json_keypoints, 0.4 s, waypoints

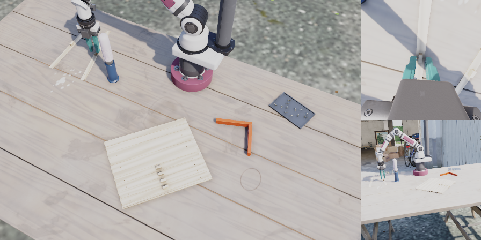R 81 -417 32, 0 0 -100, 23 -97 0, 18. Camera 862 392 1091, -49 -25 -83, -46 89 0
{"arm": {"points": [80.3, -417.2, 152.1, 76.1, -399.1, 32.1, 85.0, -435.7, 32.1]}}

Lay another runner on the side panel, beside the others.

{"arm": {"points": [79.8, -417.5, 136.9, 75.6, -399.5, 16.8, 84.4, -436.2, 17.0]}}
